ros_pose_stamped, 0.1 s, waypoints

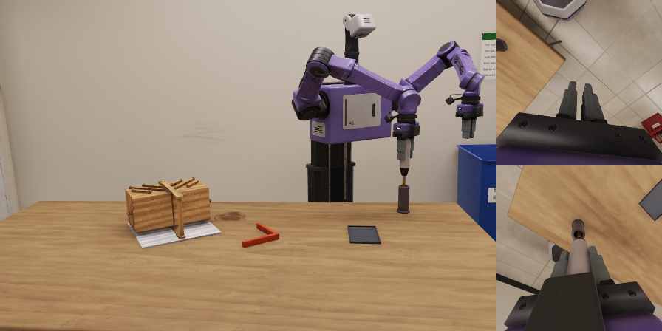R 465 -56 977, 1 -1 -100, 26 -97 1, 35. L 461 259 1022, 0 0 -100, 0 100 0, 14. Base. Camera 1759 -1226 1324, -90 38 -21, 39 92 -4
right_pose: {position: {x: 0.4648, y: -0.0561, z: 0.9767}, orientation: {x: 0.991, y: 0.132, z: 0.003, w: 0.004}}
right_gripper: {position: 0.0354}
left_pose: {position: {x: 0.4610, y: 0.2594, z: 1.0223}, orientation: {x: 0.001, y: -1.000, z: 0.000, w: 0.000}}
left_gripper: {position: 0.0139}
base: {forward: 0.0000, left: 0.0000, turn_left: 0.000}

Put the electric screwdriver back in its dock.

right_pose: {position: {x: 0.4642, y: -0.0560, z: 0.9322}, orientation: {x: 0.990, y: 0.138, z: 0.002, w: 0.003}}
right_gripper: {position: 0.0013}
left_pose: {position: {x: 0.4607, y: 0.2592, z: 1.0222}, orientation: {x: 0.001, y: -1.000, z: 0.000, w: 0.000}}
base: {forward: 0.0000, left: 0.0000, turn_left: 0.001}
